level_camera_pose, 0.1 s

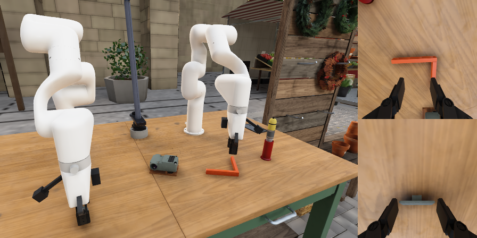R -269 450 461, 0 100 0, -41 0 91, 73. L 233 371 736, 0 100 0, -13 -1 -99, 50. Camera 480, 1 33 94, 100 -3 0
R433613365500600500459500591073 L558593434500600500487499401050

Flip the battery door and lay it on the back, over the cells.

R433612365501600500459500591050 L558593434500600499487499401050
